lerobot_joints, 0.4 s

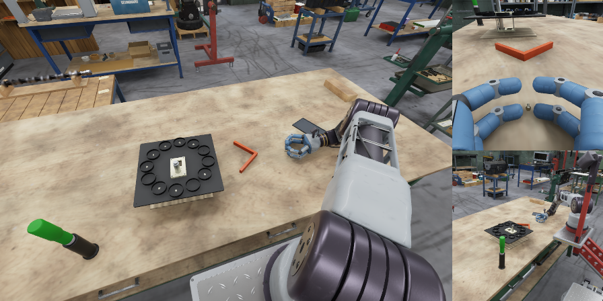R joints 50 91 50 51 101 -60, 745 -289 23, 20 95 -23, 98 -21 1, 12, tips 18 -14 131, 18 14 131, -18 14 131, -18 -14 131. Torso joints 475. Base. Head -18 48. Camera 254 166 684, 64 -21 -74, -31 -95 0
{"j1.pos": 49.7, "j2.pos": 90.8, "j3.pos": 50.3, "j4.pos": 51.4, "j5.pos": 101.1, "j6.pos": -59.9, "grip.pos": 9, "thumb_x.pos": 18.2, "thumb_y.pos": -13.8, "thumb_z.pos": 130.6, "index_x.pos": 18.4, "index_y.pos": 13.7, "index_z.pos": 130.7, "middle_x.pos": -18.4, "middle_y.pos": 14.4, "middle_z.pos": 130.9, "ring_x.pos": -18.4, "ring_y.pos": -13.8, "ring_z.pos": 130.9, "t1.pos": 475.0, "forward.pos": 0.0, "left.pos": 0.0, "turn_left.pos": 0.0, "pan.pos": -18.0, "tilt.pos": 48.0}

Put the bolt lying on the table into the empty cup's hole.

{"j1.pos": 49.7, "j2.pos": 90.7, "j3.pos": 50.5, "j4.pos": 51.4, "j5.pos": 101.1, "j6.pos": -59.9, "grip.pos": 4, "thumb_x.pos": 18.2, "thumb_y.pos": -8.8, "thumb_z.pos": 130.5, "index_x.pos": 18.4, "index_y.pos": 8.7, "index_z.pos": 130.7, "middle_x.pos": -18.4, "middle_y.pos": 9.0, "middle_z.pos": 130.4, "ring_x.pos": -18.4, "ring_y.pos": -8.8, "ring_z.pos": 130.8, "t1.pos": 475.0, "forward.pos": 0.0, "left.pos": 0.0, "turn_left.pos": 0.0, "pan.pos": -17.9, "tilt.pos": 48.0}
